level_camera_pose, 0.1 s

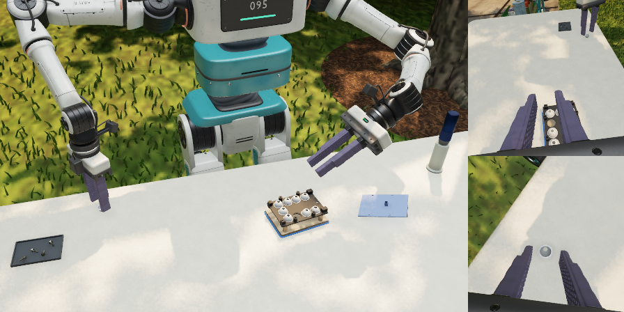R -360 796 864, 1 100 0, 70 0 -72, 44. L 198 644 822, -79 54 -30, -36 -1 93, 30. Base. Camera 831, 0 60 80, 100 0 0
R410699466501600500570500428044 L549661455421554470464499593030 B500500500

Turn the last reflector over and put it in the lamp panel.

R410699466500600500570500428044 L549657462410529466464499593030
